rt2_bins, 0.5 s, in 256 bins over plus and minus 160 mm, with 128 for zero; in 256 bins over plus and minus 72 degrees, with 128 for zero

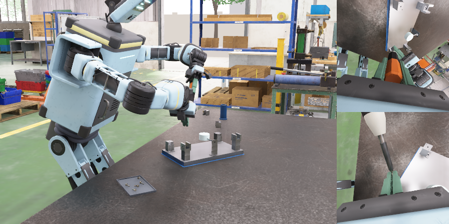R 409 51 122, 0 62 -79, 100 -1 -1, 3. L 410 170 246, 0 -65 -76, 54 -64 54, 30. Base. Camera 786 -1574 558, -26 94 -22, 96 27 0

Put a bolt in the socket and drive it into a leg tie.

0 128 132 132 128 128 128 255 128 128 128 128 128 128 255 128 128 128
